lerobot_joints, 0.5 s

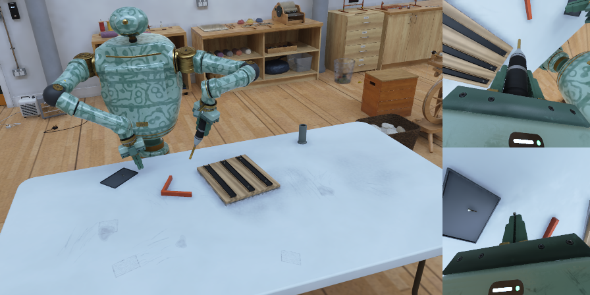R joints 92 12 -123 106 -124 54 -107, 362 14 57, 1 23 -97, -26 94 22, 2. L joints 77 70 -71 112 -114 114 -38, 378 310 228, -24 -24 -94, -62 -70 34, 37. Torso joints 334. Base. Camera 1844 425 893, -89 -2 -46, 0 100 -5
{"right_j1.pos": 92.4, "right_j2.pos": 11.6, "right_j3.pos": -122.6, "right_j4.pos": 106.0, "right_j5.pos": -123.9, "right_j6.pos": 53.8, "right_j7.pos": -107.0, "right_grip.pos": 2, "left_j1.pos": 76.8, "left_j2.pos": 70.2, "left_j3.pos": -71.2, "left_j4.pos": 112.1, "left_j5.pos": -114.0, "left_j6.pos": 114.5, "left_j7.pos": -37.7, "left_grip.pos": 34, "t1.pos": 333.5, "forward.pos": 0.0, "left.pos": 0.0, "turn_left.pos": 0.0}

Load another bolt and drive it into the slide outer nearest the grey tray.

{"right_j1.pos": 81.3, "right_j2.pos": 14.7, "right_j3.pos": -108.9, "right_j4.pos": 102.1, "right_j5.pos": -129.3, "right_j6.pos": 53.3, "right_j7.pos": -71.1, "right_grip.pos": 0, "left_j1.pos": 74.8, "left_j2.pos": 65.4, "left_j3.pos": -68.7, "left_j4.pos": 107.3, "left_j5.pos": -107.4, "left_j6.pos": 108.3, "left_j7.pos": -47.0, "left_grip.pos": 25, "t1.pos": 332.7, "forward.pos": 0.0, "left.pos": -0.2, "turn_left.pos": 0.0}
